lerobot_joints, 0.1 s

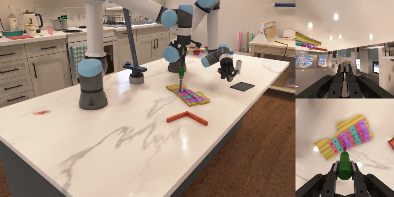R joints 40 3 110 112 90 7, 347 -9 197, 0 0 -100, 53 -85 1, 29. L joints -15 30 142 205 31 -47, 553 201 96, 50 -76 -42, 81 58 -8, 3. Camera 979 -1115 516, -57 72 -39, 78 62 1
{"right_j1.pos": 39.5, "right_j2.pos": 2.9, "right_j3.pos": 109.5, "right_j4.pos": 112.2, "right_j5.pos": 89.9, "right_j6.pos": 7.5, "right_grip.pos": 34, "left_j1.pos": -15.4, "left_j2.pos": 30.1, "left_j3.pos": 142.1, "left_j4.pos": 205.4, "left_j5.pos": 30.5, "left_j6.pos": -47.5, "left_grip.pos": 3}

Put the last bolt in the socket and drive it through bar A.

{"right_j1.pos": 39.5, "right_j2.pos": 3.0, "right_j3.pos": 110.0, "right_j4.pos": 112.8, "right_j5.pos": 89.9, "right_j6.pos": 7.5, "right_grip.pos": 0, "left_j1.pos": -15.0, "left_j2.pos": 35.6, "left_j3.pos": 141.0, "left_j4.pos": 212.9, "left_j5.pos": 25.2, "left_j6.pos": -47.7, "left_grip.pos": 0}
